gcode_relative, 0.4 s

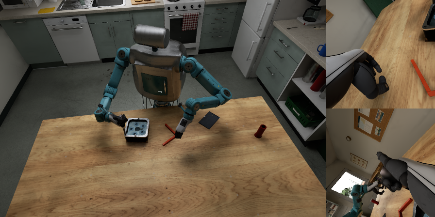R 513 -23 1027, -54 80 27, 81 58 -9, 0, tips 67 95 79, 21 31 69, 5 32 60. L 481 290 901, 0 0 -100, -97 25 0, 5, tips 17 -33 106, 18 -62 108, 7 -43 74. Base. Camera 1140 418 1902, -63 -23 -75, -31 95 -3

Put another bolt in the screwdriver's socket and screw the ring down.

T1 G91 G1 X0.9 Y-0.1 Z0.0
